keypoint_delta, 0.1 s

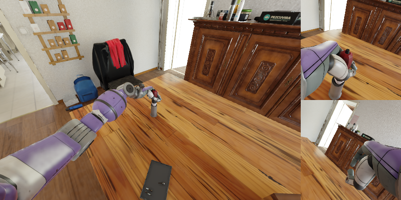R 484 265 219, 6 85 52, 30 -52 80, 1, tips 18 35 107, 18 59 108, 6 43 74, -10 40 66. L 50 434 560, 73 67 -10, -17 3 -98, 0, tips 16 -41 123, 23 -49 125, 5 -43 120, -10 -44 55. Base. Head 20 38. Camera 567, 0 62 79, 100 0 0

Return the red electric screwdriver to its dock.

R500500500499502495502498503t500500500i501500500m500500500r500500500 L499501499500500499500501499t498474488i497509496m498517484r500501501 B500500500
